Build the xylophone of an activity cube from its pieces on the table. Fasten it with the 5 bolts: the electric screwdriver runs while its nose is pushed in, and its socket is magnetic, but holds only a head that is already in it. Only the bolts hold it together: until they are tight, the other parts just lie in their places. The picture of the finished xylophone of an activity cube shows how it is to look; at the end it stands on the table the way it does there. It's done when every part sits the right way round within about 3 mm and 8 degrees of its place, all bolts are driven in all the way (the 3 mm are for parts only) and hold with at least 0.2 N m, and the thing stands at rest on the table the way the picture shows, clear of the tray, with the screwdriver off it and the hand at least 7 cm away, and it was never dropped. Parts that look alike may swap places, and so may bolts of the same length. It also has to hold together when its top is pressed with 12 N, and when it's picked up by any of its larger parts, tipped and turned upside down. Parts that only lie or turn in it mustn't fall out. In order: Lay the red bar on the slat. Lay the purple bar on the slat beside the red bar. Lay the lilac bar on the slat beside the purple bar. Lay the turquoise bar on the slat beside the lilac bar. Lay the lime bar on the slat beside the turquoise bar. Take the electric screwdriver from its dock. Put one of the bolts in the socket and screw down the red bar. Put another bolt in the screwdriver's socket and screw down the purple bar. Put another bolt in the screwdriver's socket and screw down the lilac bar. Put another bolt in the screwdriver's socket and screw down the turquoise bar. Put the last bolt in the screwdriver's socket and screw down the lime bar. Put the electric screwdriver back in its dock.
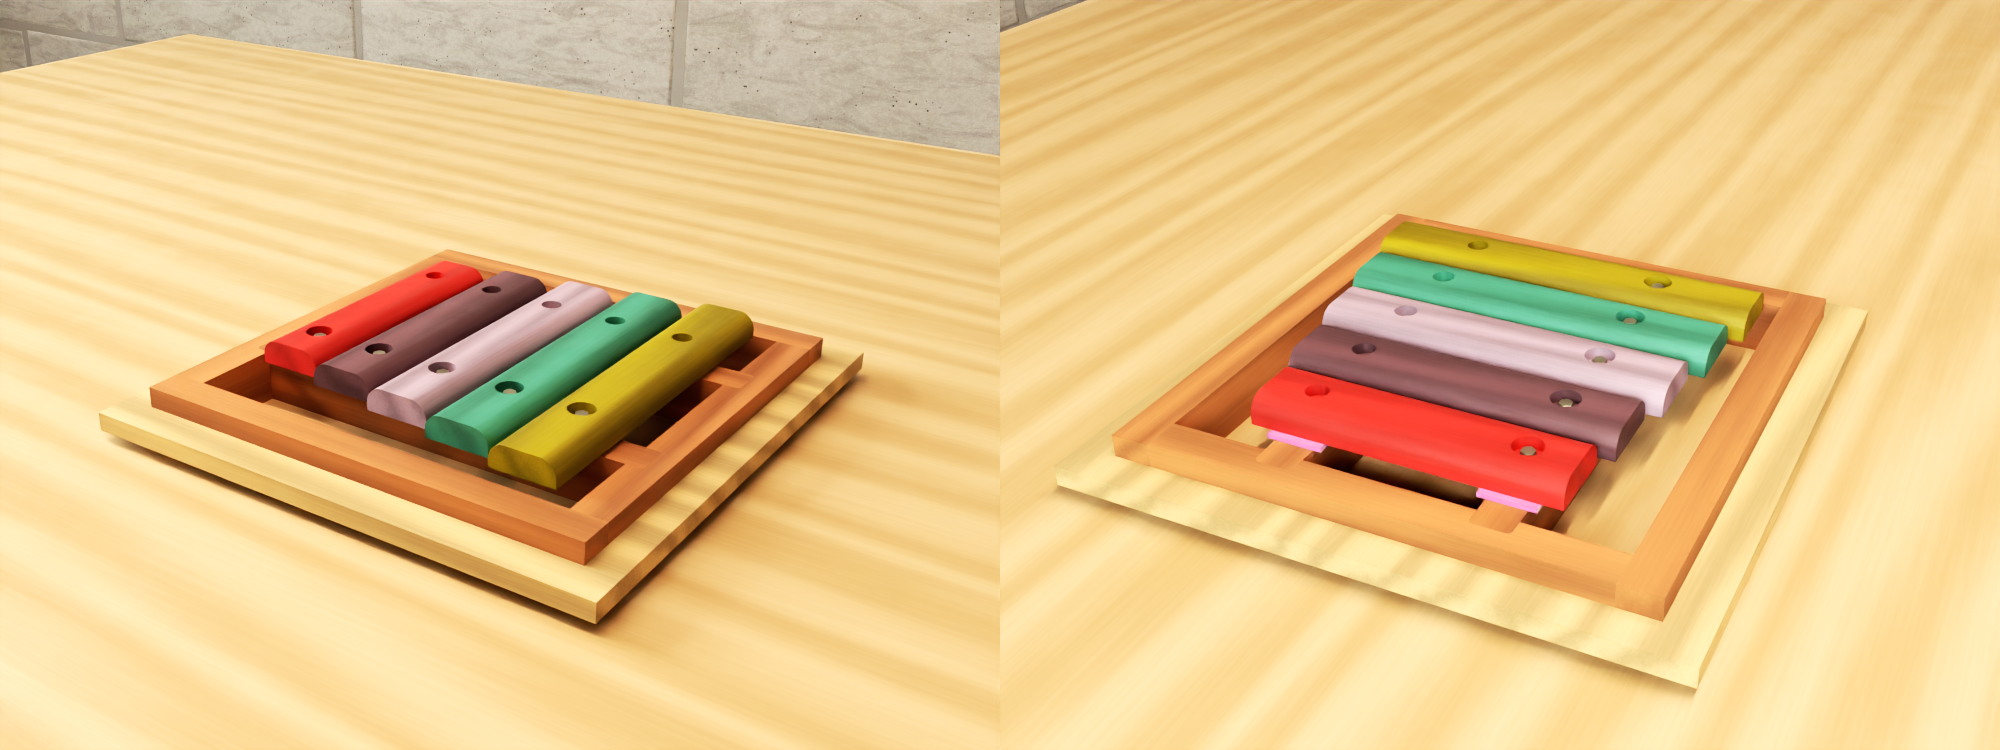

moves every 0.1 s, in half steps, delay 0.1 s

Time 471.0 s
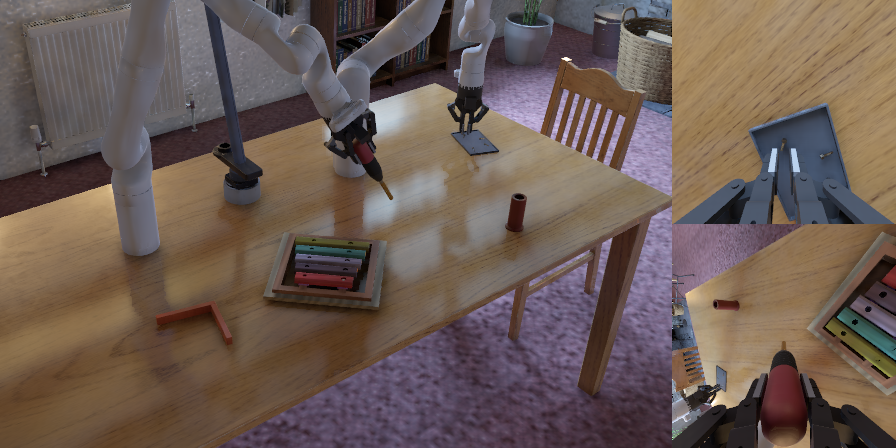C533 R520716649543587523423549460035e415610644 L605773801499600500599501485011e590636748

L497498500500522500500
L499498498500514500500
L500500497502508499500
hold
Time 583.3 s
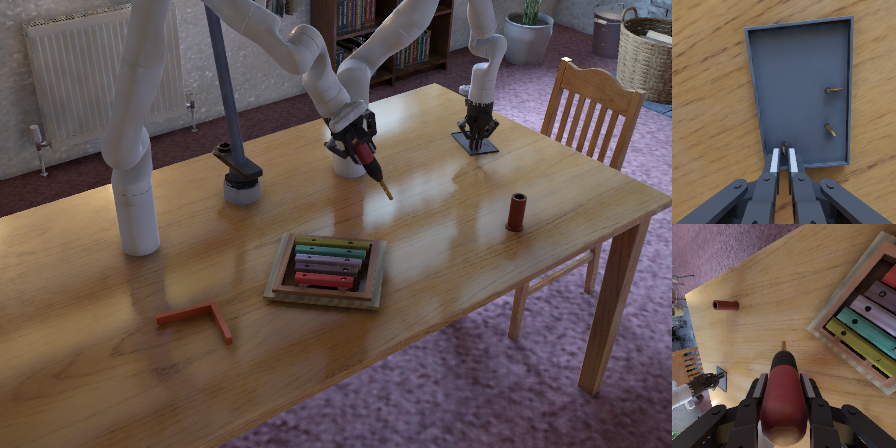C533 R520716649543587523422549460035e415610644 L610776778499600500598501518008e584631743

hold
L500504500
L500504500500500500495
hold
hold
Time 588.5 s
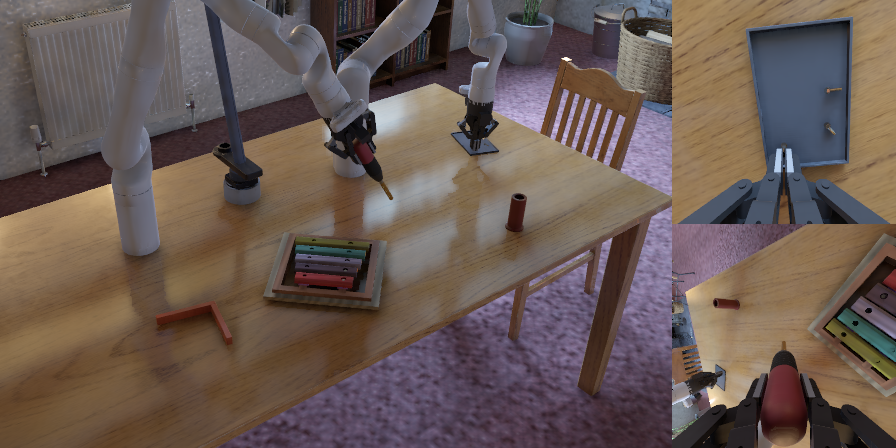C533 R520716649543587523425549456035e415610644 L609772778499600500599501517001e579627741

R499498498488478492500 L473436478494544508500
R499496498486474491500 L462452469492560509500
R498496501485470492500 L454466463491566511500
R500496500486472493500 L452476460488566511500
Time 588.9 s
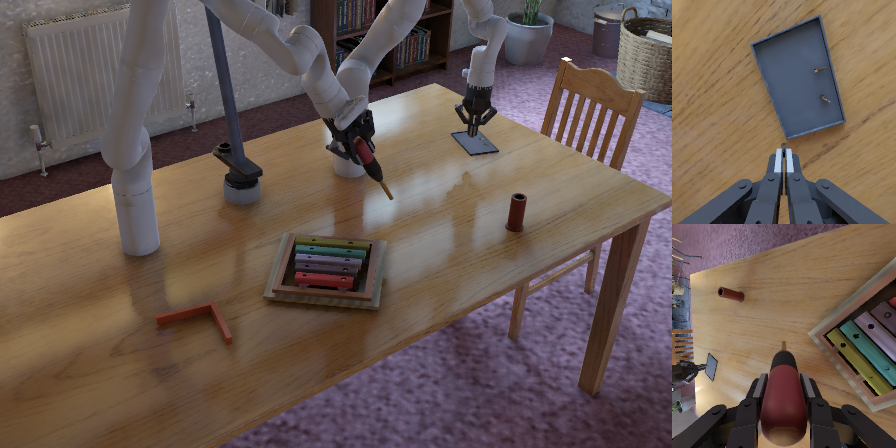C533 R520716649544587523437548439035e414609643 L603760773494600497598505481001e568620742

R500498500489476494500 L450486456485564510500
R500498497489480494500 L450490456487564509500
R500498500492484494500 L448494456485564508500
R501496502495488497500 L446496457483564507500
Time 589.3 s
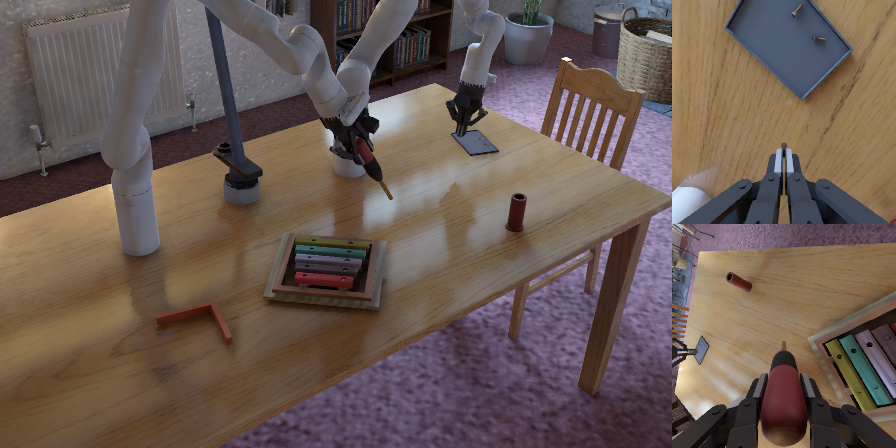C533 R520715649544587523451544425035e414610642 L593757763485599493577507437001e562616744

R500498500497494497500 L446498457481564506500
R500498497499496498500 L446500454478564506500
L449500454477562504500
L451502453476560503500
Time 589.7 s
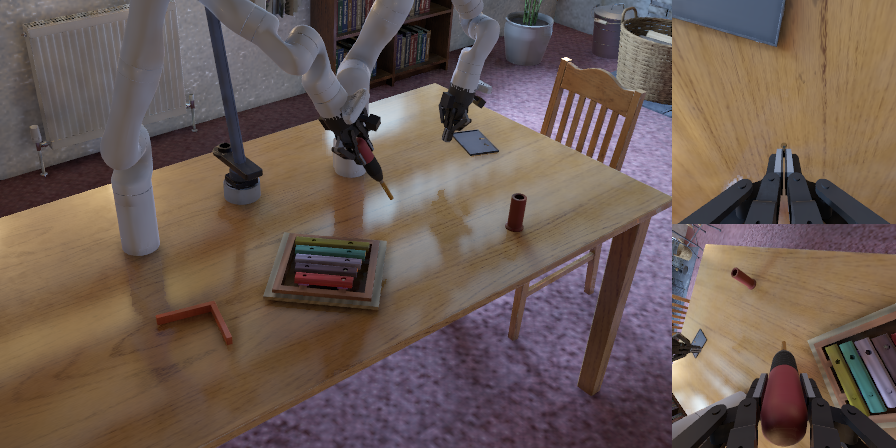C533 R520715649544587523455543422035e414610641 L583757754477597489545500411001e560615746

L454500450476560503500
L458500449473560503500
L461498446472560501500
L464500444472560501500
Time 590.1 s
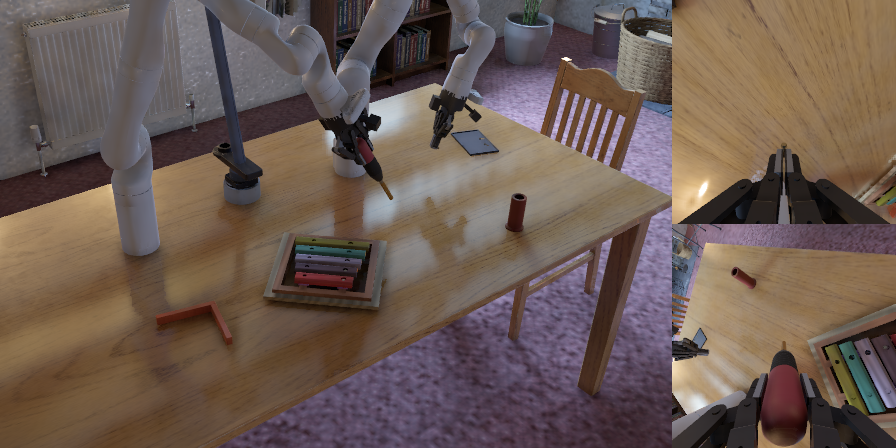C533 R520715649544587523455543422035e414610641 L573757743469594484501483401001e559614748

L467500441470560500500
L468500440467558499500
L473500439466556498500
L477502435465556499500
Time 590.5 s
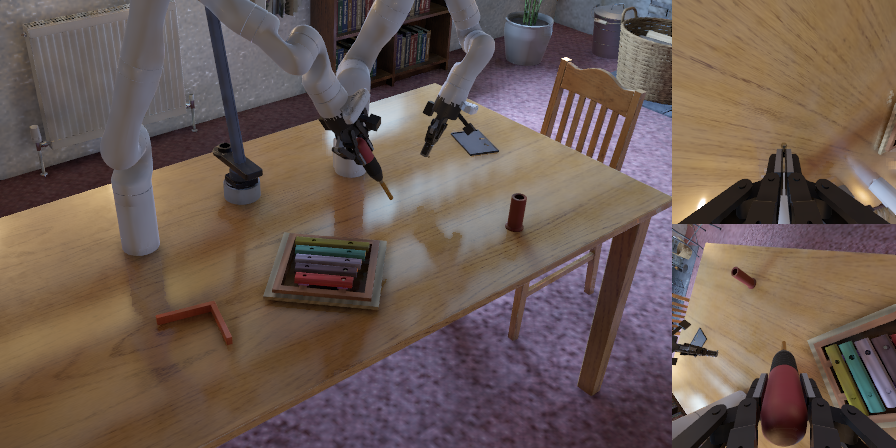C533 R520715649544587523455543422035e414610641 L565757729461589479454461420001e562616749

L480502435463556498500
L484502434463554498500
L490500434462554496500
L493500434461552495500
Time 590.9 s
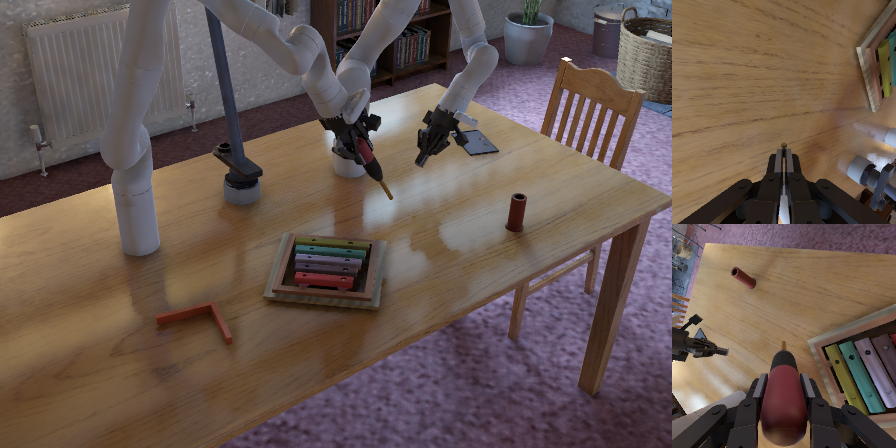C533 R520715649544587523455543422035e414610641 L561757717454585475430447452001e567619750

L493500434458552494500
L497500433458550494500
L497498433457550493500
L498498435457548493500
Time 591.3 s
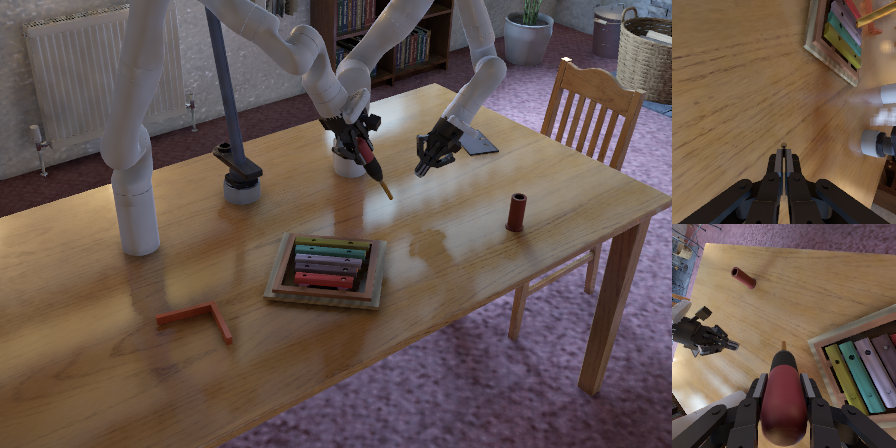C533 R520715649544587523455543422035e414610641 L559757701446578470417445506001e579627752

L497500433454548493500
L497500433454546493500
L494500433452546491500
L489502433451544490500
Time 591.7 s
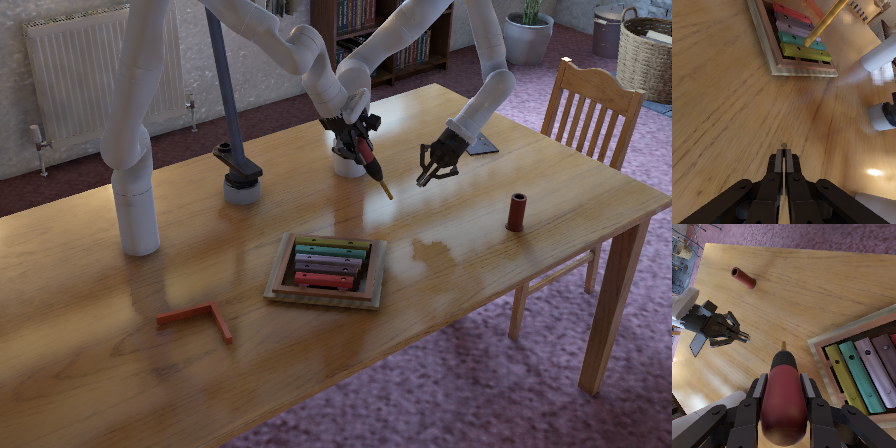C533 R520715649544587523455543422035e414610641 L559756687439571466424459551001e590637753

L483500432451542490500
L477500435451540490500
L469500437457536490500
L458504441466528492500
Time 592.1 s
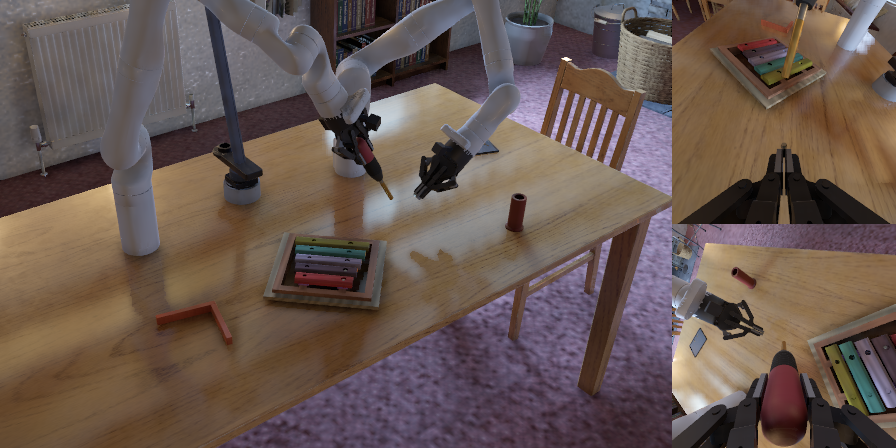C533 R520715649544587523455543422035e414610641 L555757673433564462444489582001e600649753

L456504453480516496500
L458504470
L470502484
L481502490
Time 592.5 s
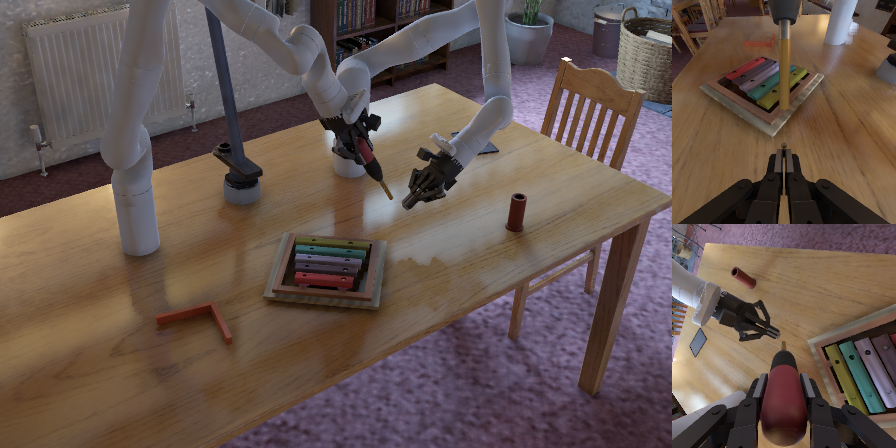C533 R520715649544587523455543422035e414610641 L547758665430561462453501588001e603653749

L492502497
hold
L500500500
hold
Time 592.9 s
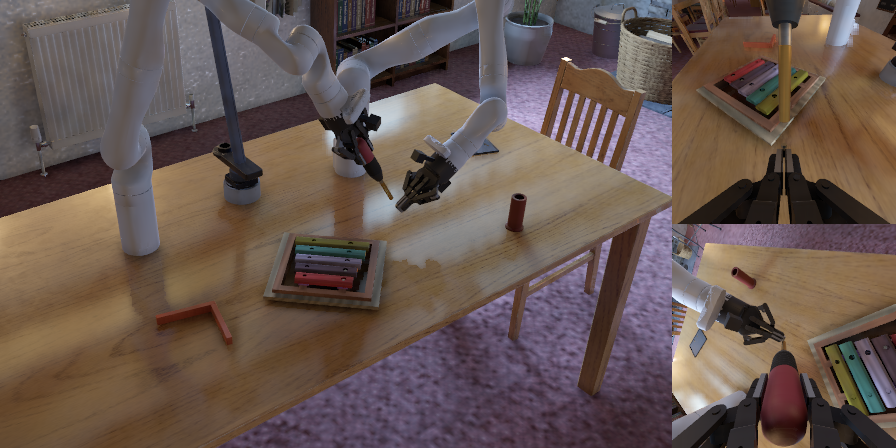C533 R520715649544587523455543422035e414610641 L544758663431561462452501588001e603653748

hold
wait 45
R504504502
R508512503
R511518506
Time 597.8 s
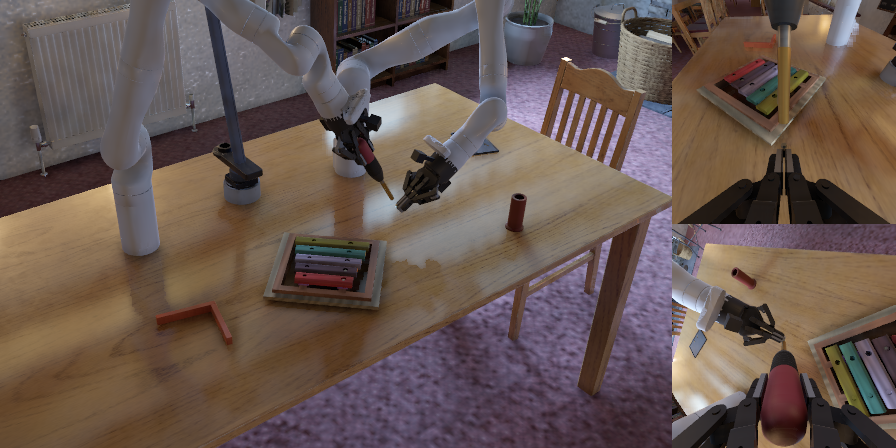C533 R521717650544587523455543422035e416610641 L544758663431561462452501588001e603653748

R510514505
R508512503
R506508500
R503508503 L501498502
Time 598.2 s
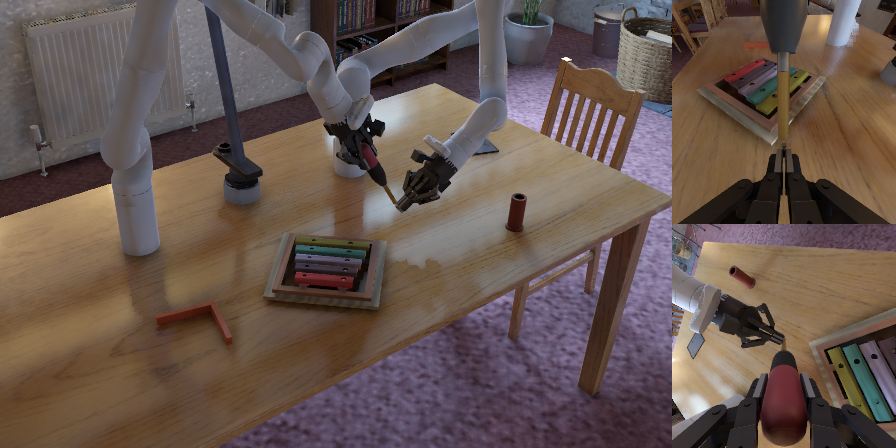C533 R523720650544587523455543422035e418611641 L544758663431561462452501588001e603653748

R501504502
R501504502
hold
R501500502499498498500
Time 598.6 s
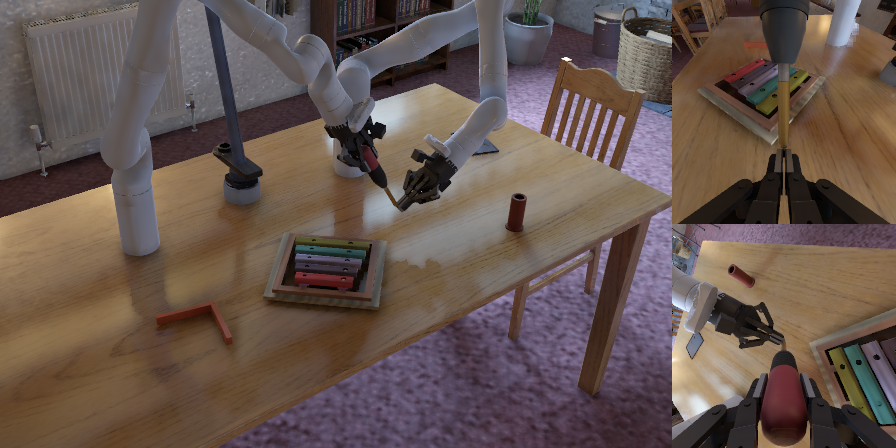C533 R523721651544587523455543422035e419611641 L544758664431561462452501588001e602652748

R501500502 L499500498
R501500502495492497500
R500500500492484494500
R500500500499494498500
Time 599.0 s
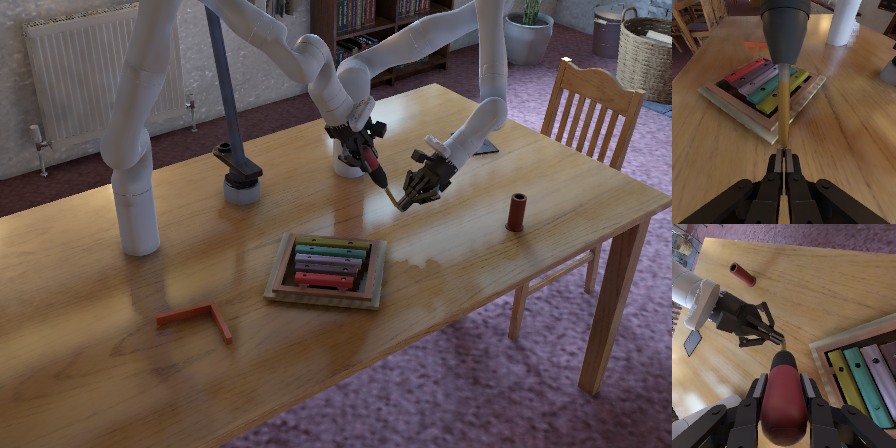C533 R523721651544587522461541417035e419611641 L544758664431561462452501588001e603653748

R502502499508514503500
R501502502512524505500
R500502503512524505500
R501500502504508502500
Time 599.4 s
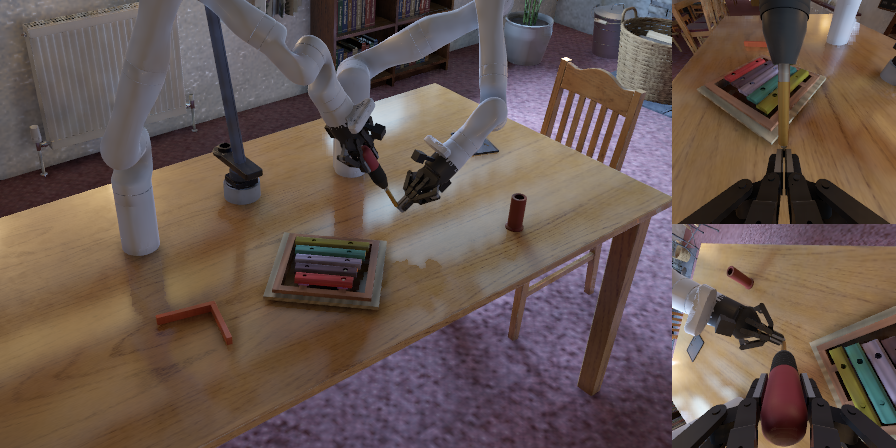C533 R523721651544587523451544425035e419611641 L545758664431561462452501588001e602653748

R501500502495486497500
R501500502490484495500
hold
R501500502499498498500
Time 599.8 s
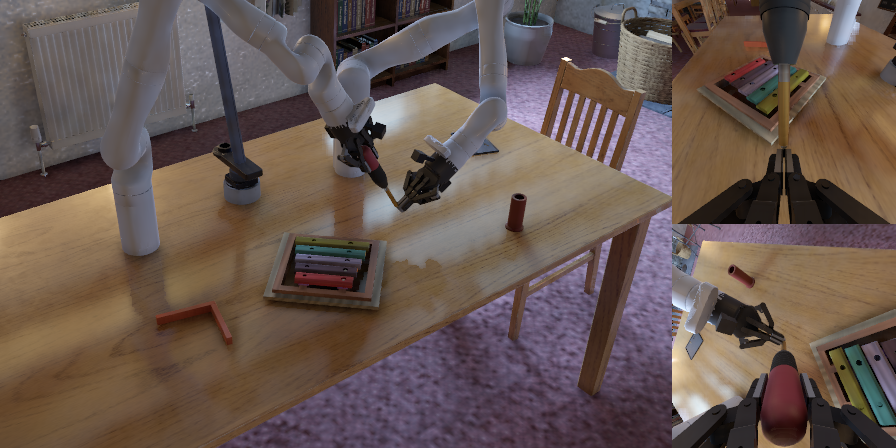C533 R523721651544587522455543421035e419611641 L544758664431561462452501588001e602652748

hold
hold
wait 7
L500498500498500501500
hold
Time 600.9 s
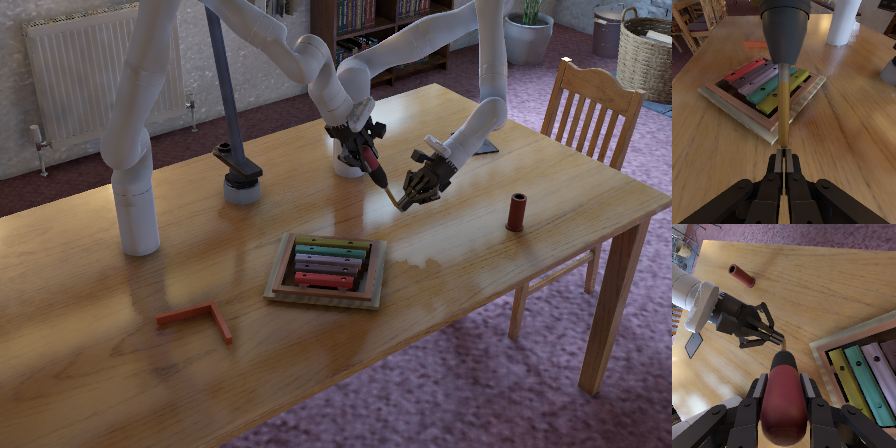C533 R523721651544587522456543421035e419611641 L544758664431561462452501588001e602652748

hold
R500502500
hold
hold
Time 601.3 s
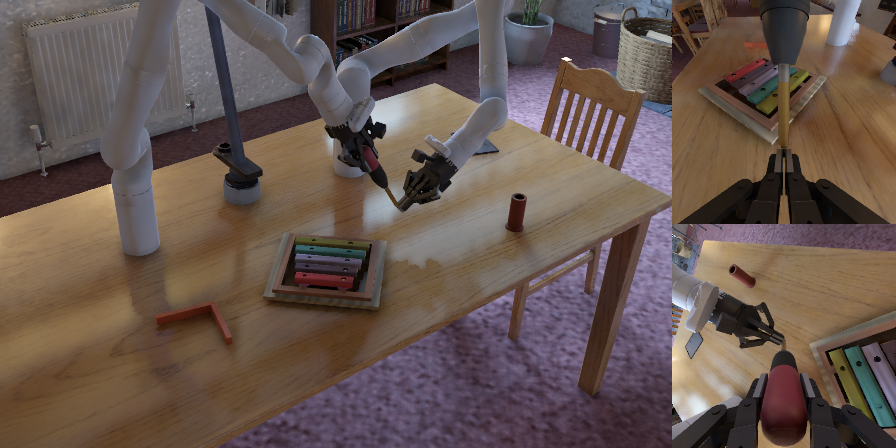C533 R523721651544587522456543421035e419611641 L545758664431561462452501588001e603653748

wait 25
R500498500
R497492497
R493484495
R491472492
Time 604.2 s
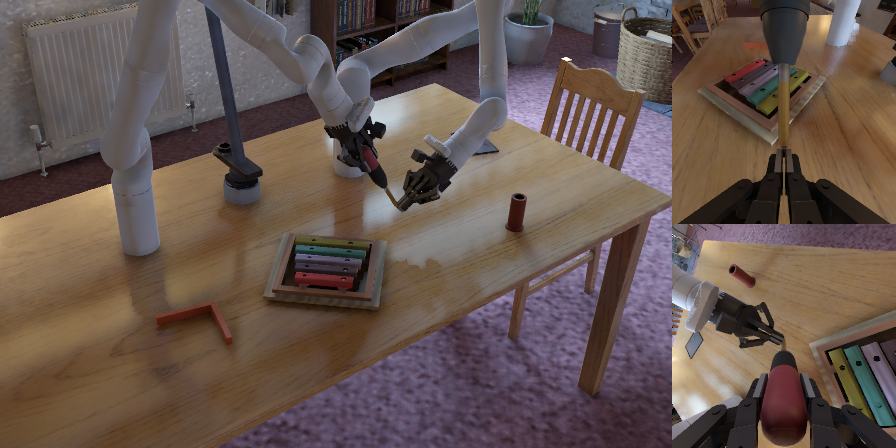C533 R523721651544587523456543421035e418611641 L544757663430561462453501588001e603653748

R489466491
R489474494
R492484497 L500502500
hold
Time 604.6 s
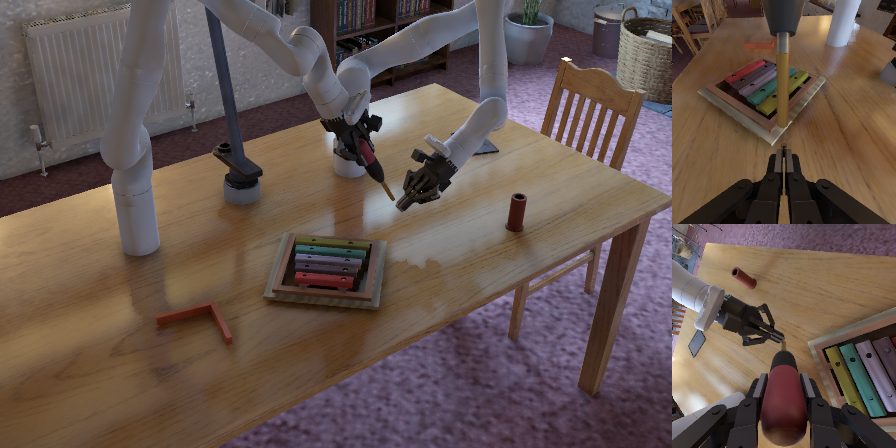C533 R520716649544587522456543421035e414610641 L544758664430561462452501588001e603653748

hold
hold
hold
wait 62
R503504503
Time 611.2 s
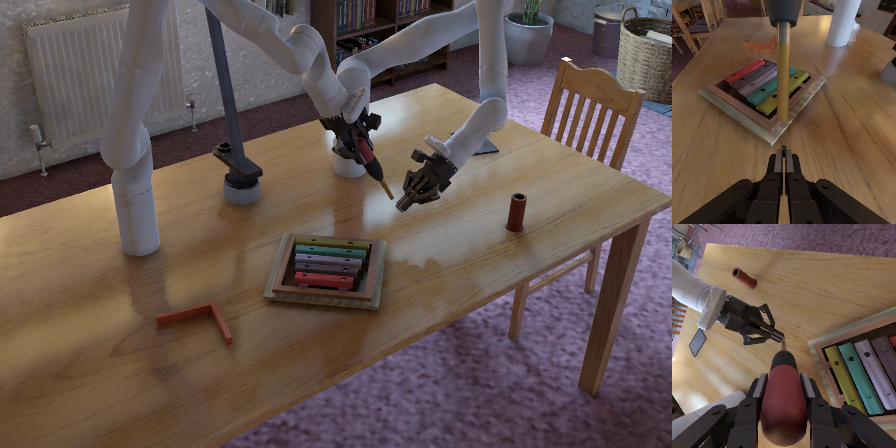C533 R520715649544587522456543421035e414610641 L544758663430561462452501588001e603653748

R507512505e514504507
R507518508
R508514506
R508510506
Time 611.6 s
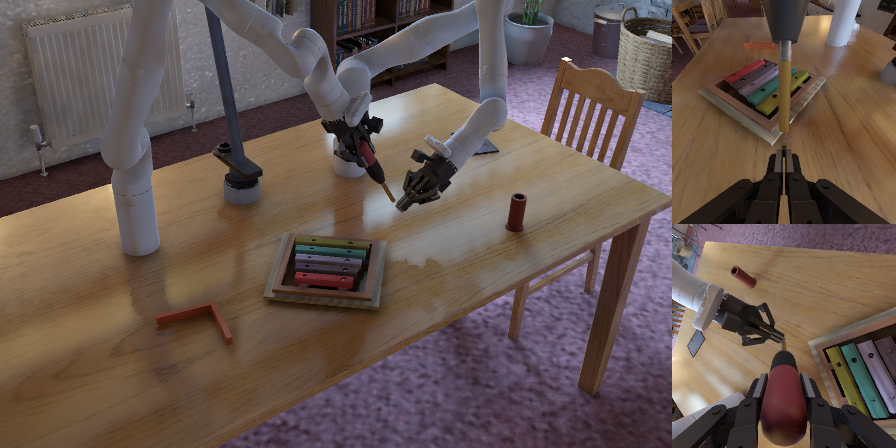C533 R522718650544587522456543421035e417610642 L544758663430561462452501588001e603653748

R507510505
R504508502
R503506500
R503502500
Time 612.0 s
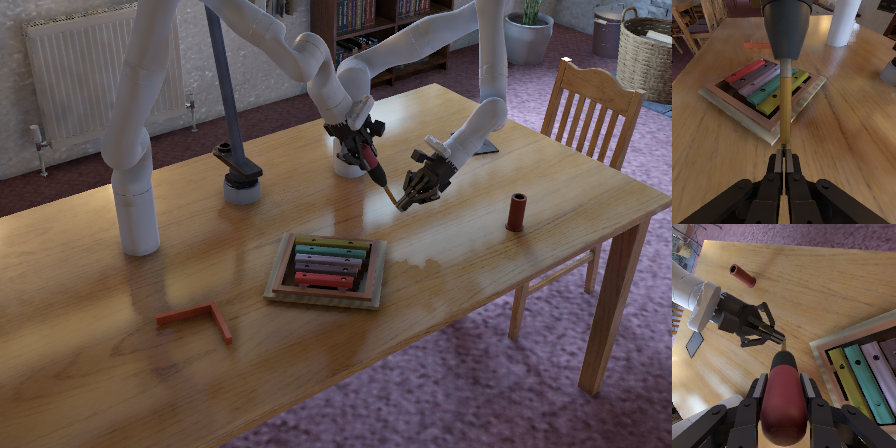C533 R523720651544587522456543421035e419611642 L544758663430561462452501588001e603653748

R503502500
R503500500500498500500
R502500499499496498500
R500500500495488497500
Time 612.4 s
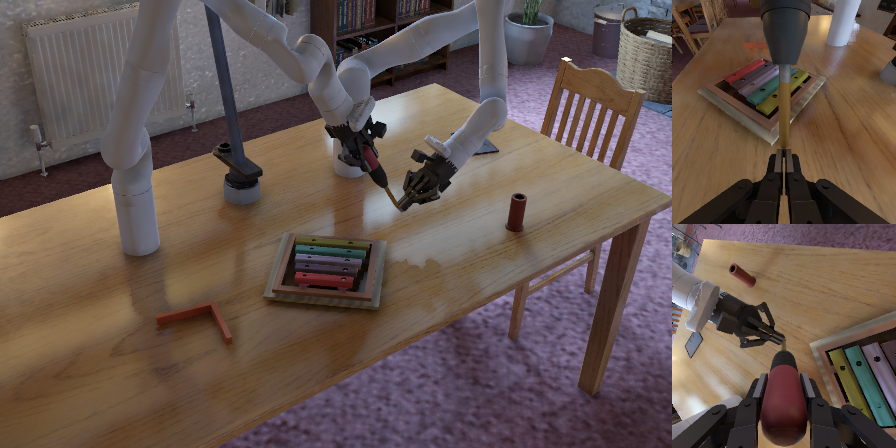C533 R523721651544587523457542420035e419611642 L544758664431561462452501588001e603653748

R500500500492482494500
R500498500499494498500
R500498500508514503500
R498498501512524505500
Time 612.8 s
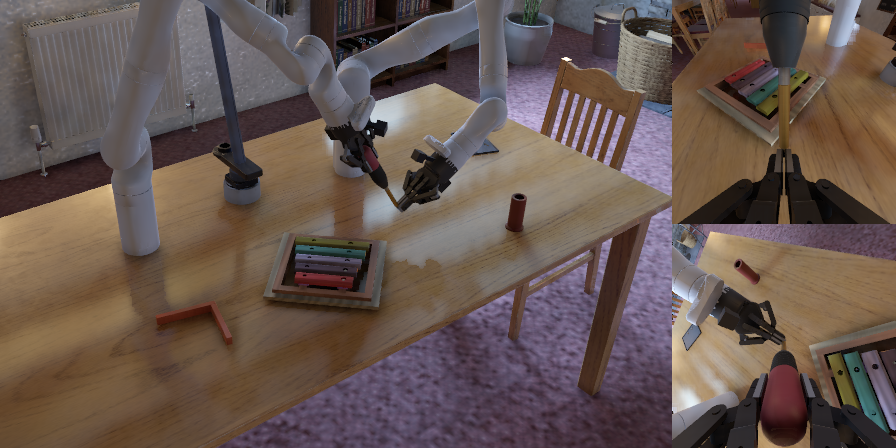C533 R524721651544587523459542419035e420612641 L544758663430561462452501588001e603653748

R498498501512524505500
R500496500504508502500
R500496500493486498500
R500498500493484495500
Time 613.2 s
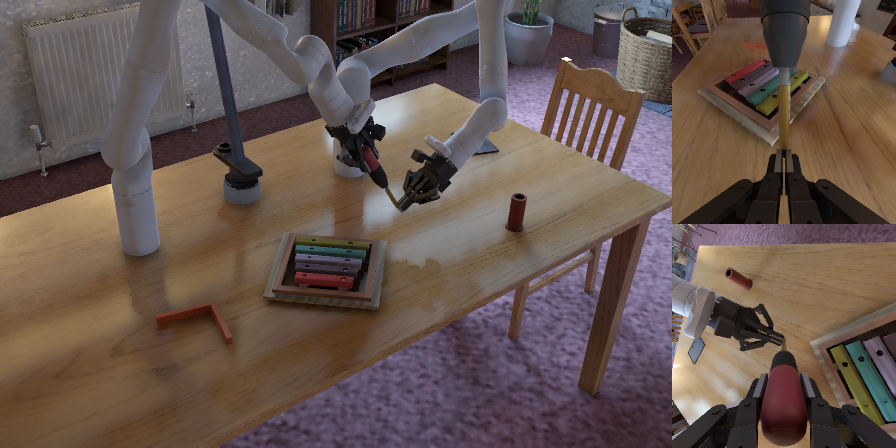C533 R523721651544587523454543422035e420611642 L544758663430561462452501588001e603653748

R500498500497492497500
hold
hold
R498498501
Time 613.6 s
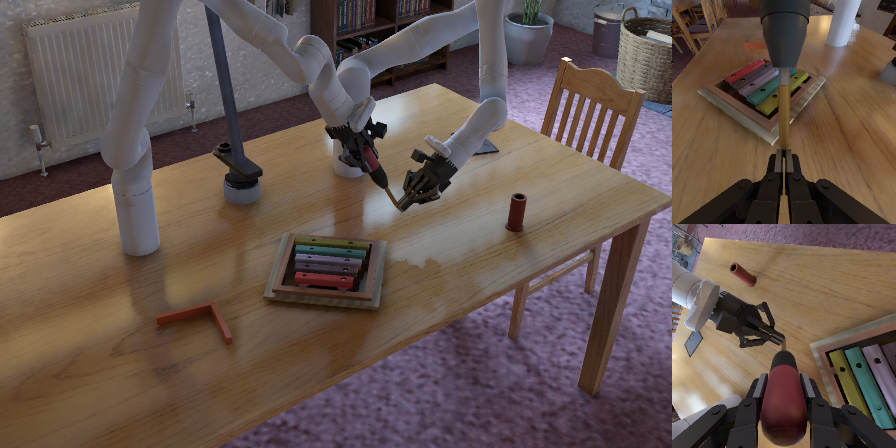C533 R524721651544587523458542420035e420612641 L544758663430561462452501588001e603653748

hold
hold
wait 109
L500500500500500500508
hold
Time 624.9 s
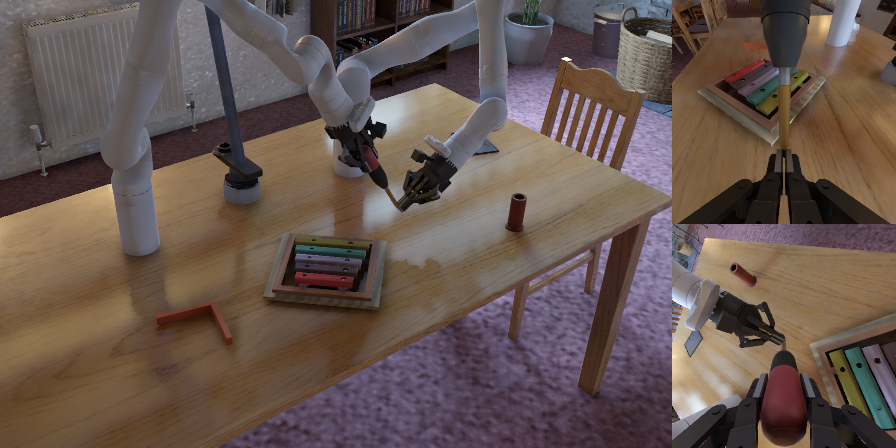C533 R523721651544587523458542420035e420611641 L544758664430561462452501588001e603653748

hold
hold
R499494498
R493484495
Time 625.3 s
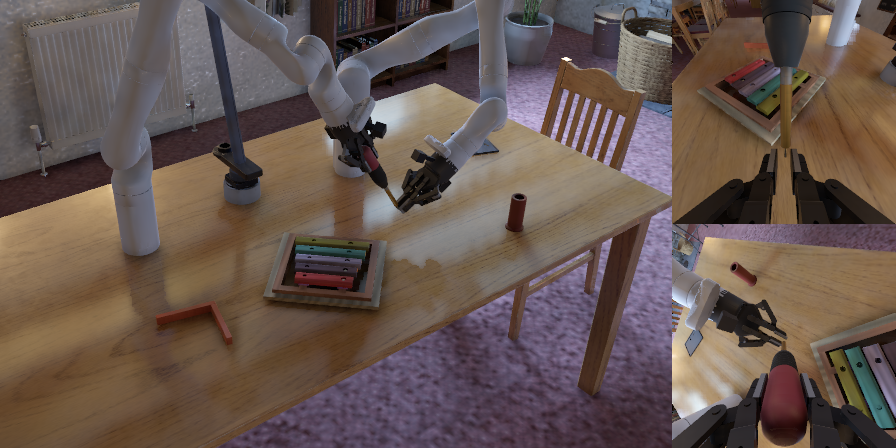C533 R523721651544587523458542420035e420611641 L544758663430561462452501588014e603653748

R488474489500500500500
R482468479498500504500
R478470472495500510500 L499500496500500500503
R481474466492500512500 L494502487
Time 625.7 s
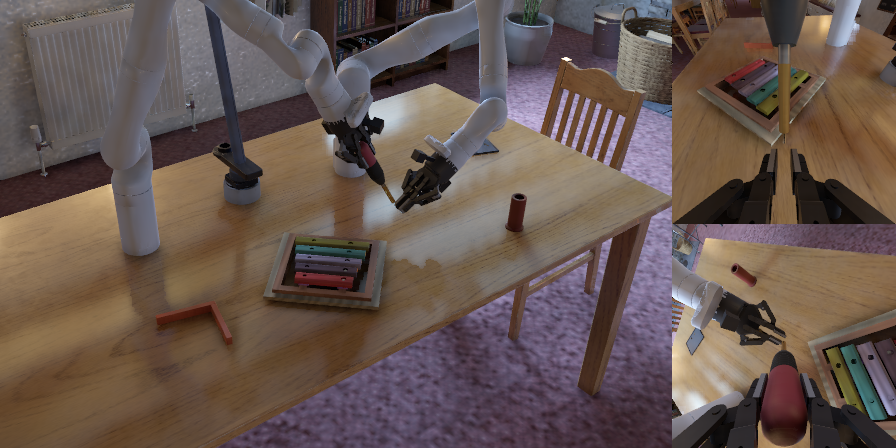C533 R520717648542588522457541420035e416610642 L544758663430561462452501588014e603653748

R484484464490500516500 L488502474500504500496
R484492461490500519500 L482500455500512497500
R483494459490500519500 L473500436500518497491
R484498458490500519500 L464504423502522499500e492516388
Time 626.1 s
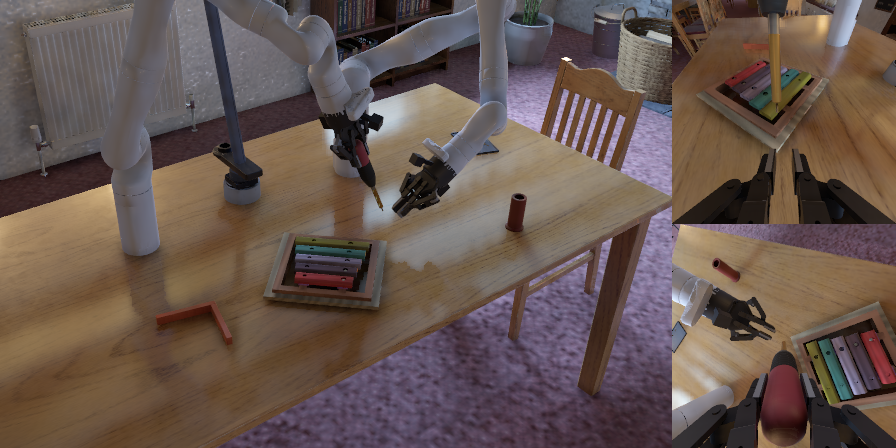C533 R517714641532593517453531417035e418611642 L542758658430561464456501590013e603654741

R488502460489500518500 L457510415500524500500
R488506460487500519500 L456518414500524500500
R490508461490500519500 L458528422500524500500
R491514460490500519500 L466532440500520500500
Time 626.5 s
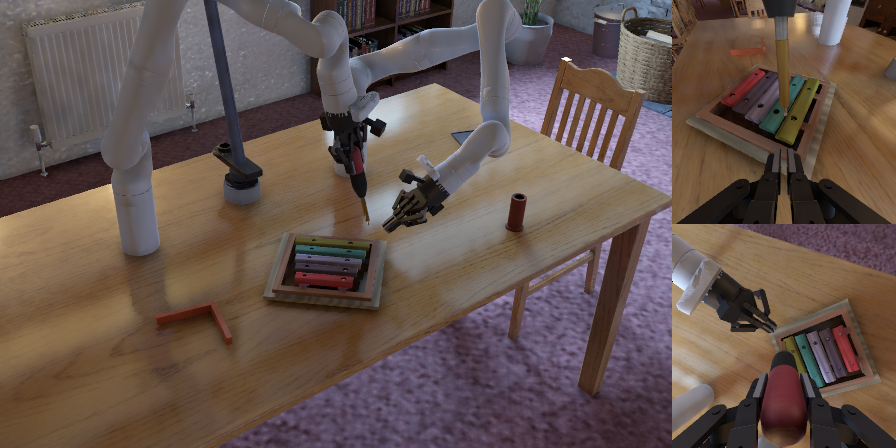C533 R514714633519598509449517415035e424613642 L534760641425562477472501596005e602660717

R491520460490500519500 L474534459500514500500
R492522470490500516500 L484532479500508500500
R493524477492500512500 L489528491
R495524483495500510500 L495520497
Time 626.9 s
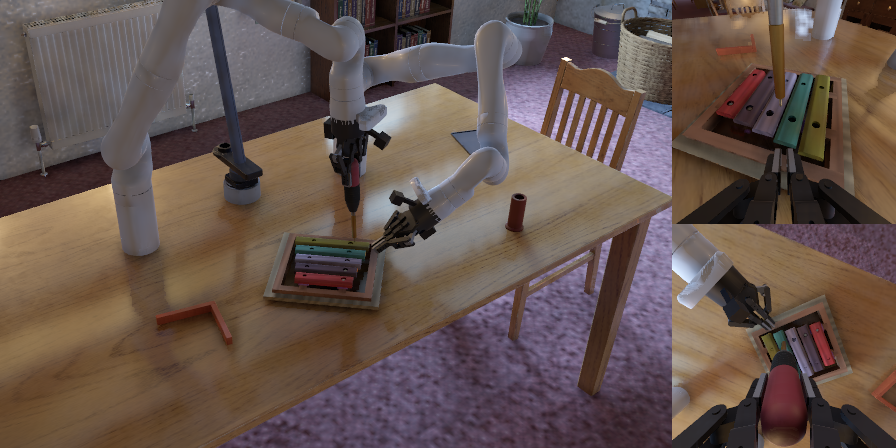C533 R512719624504600501448503415035e434618642 L528768631422561486483501599005e600670701

R495524486497500505500 L496514498
R496522493497500503500 L499508498
R497516497498500501500 L499506498
R498512501
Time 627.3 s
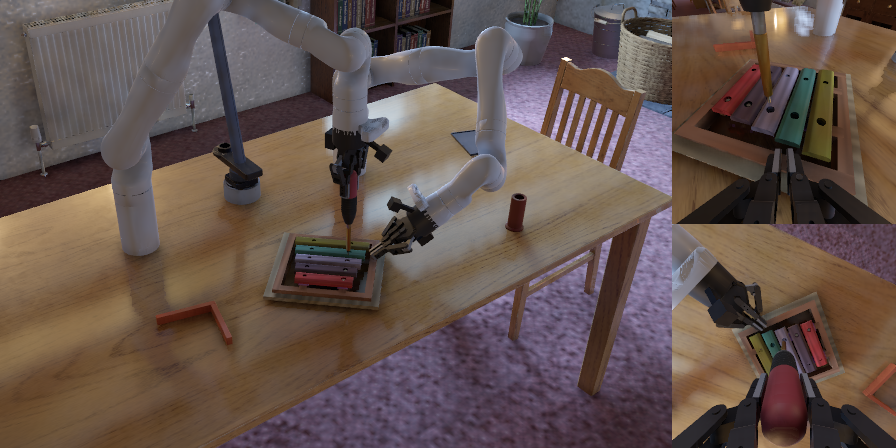C533 R511724621500600499448499415035e437620642 L528770630422561486483501599005e600671700

R501508502 L500506500
hold
hold
hold
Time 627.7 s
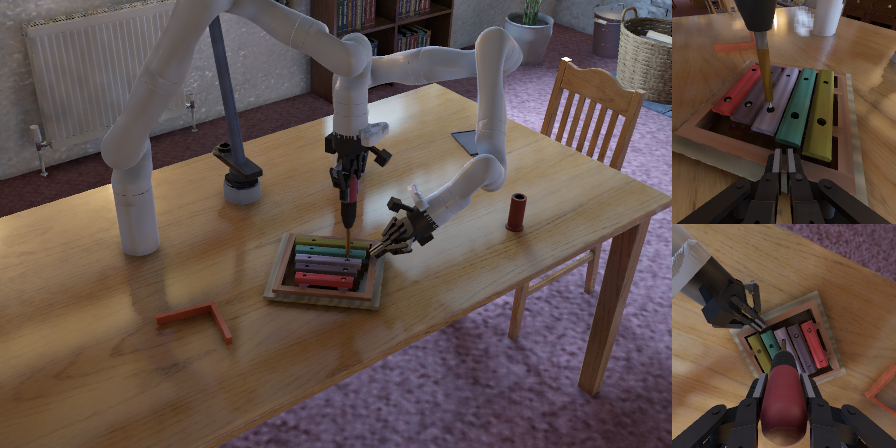C533 R511726622500600499448499415035e437620641 L528770630422561486483501599005e600671700

L498506501500500500500
hold
hold
hold
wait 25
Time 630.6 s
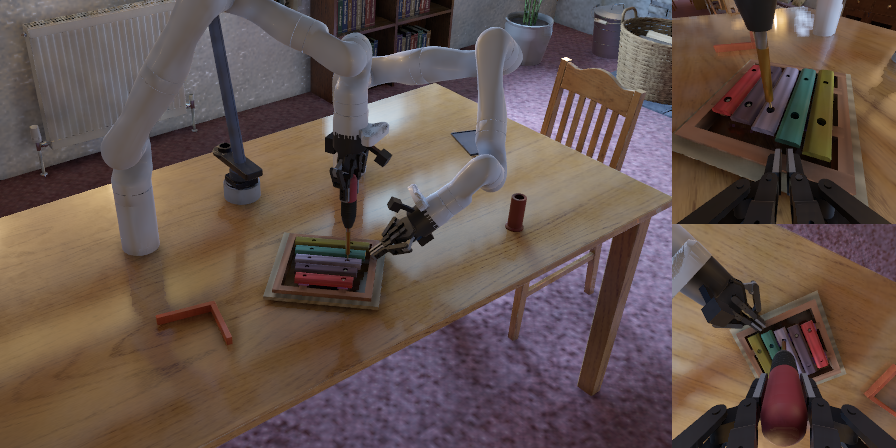C533 R511725622500600499448499415035e437620641 L528770630422561486483501599005e600671700

hold
hold
hold
hold
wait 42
